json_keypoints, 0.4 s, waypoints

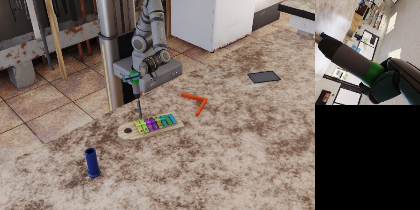R 355 -344 219, -44 -87 -21, 81 -49 33, 0, tips 12 37 101, 18 41 103, 4 36 101. Base. Camera 1393 -1051 967, -62 53 -58, 66 75 -3
{"arm": {"points": [407.5, -239.1, 245.2, 346.5, -338.8, 216.2, 362.7, -348.6, 222.7], "thumb": [12.2, 37.1, 100.7], "index": [17.6, 40.7, 103.2], "middle": [3.6, 36.2, 100.8]}, "base": [0.0, 0.0, 0.000]}

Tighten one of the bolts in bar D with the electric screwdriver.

{"arm": {"points": [408.5, -239.2, 240.2, 347.7, -338.8, 210.5, 363.8, -348.6, 217.1], "thumb": [17.1, 56.5, 91.5], "index": [15.6, 19.8, 90.2], "middle": [4.0, 34.8, 99.3]}, "base": [0.0, -0.1, 0.000]}
